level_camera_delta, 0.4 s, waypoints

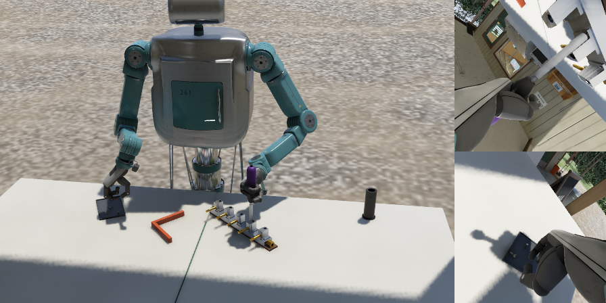R -423 1030 1750, 21 98 6, -96 22 -15, 2, tips 17 34 106, 18 60 108, 7 44 74. L 96 907 1538, 46 0 -89, 88 12 45, 0, tips 35 -64 103, 20 -37 68, 5 -37 67. Base. Camera 1841, -1 43 90, 100 2 0

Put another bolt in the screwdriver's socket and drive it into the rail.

R465505524497532528501t500501500i500501500m500500499 L500504501500500499500t499499498i502492490m501490490 B499500500
